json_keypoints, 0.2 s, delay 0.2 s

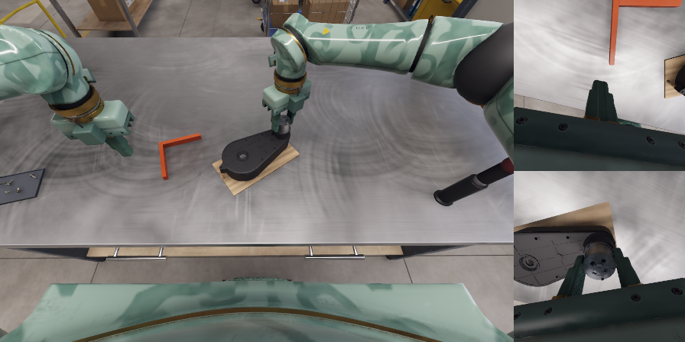R 556 -71 870, -1 0 -100, 57 -82 0, 41. L 433 300 913, 0 -1 -100, 9 -100 1, 0. Base. Head 0 60. Camera 164 0 1284, 50 0 -87, 0 -100 0
{"right": {"points": [556.8, -71.1, 990.2, 538.9, -46.2, 870.3, 573.1, -96.2, 870.1]}, "left": {"points": [432.4, 301.0, 1032.5, 433.5, 289.6, 912.6, 431.7, 309.5, 912.4]}, "base": [0.0, 0.0, 0.000], "head": [0.000, 1.046]}

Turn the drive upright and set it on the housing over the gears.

{"right": {"points": [556.7, -72.3, 989.3, 541.5, -50.7, 869.5, 570.2, -91.8, 869.0]}, "left": {"points": [431.8, 300.9, 1032.9, 433.1, 289.5, 913.0, 431.2, 309.4, 912.7]}, "base": [0.0, -0.1, 0.000], "head": [-0.003, 1.044]}
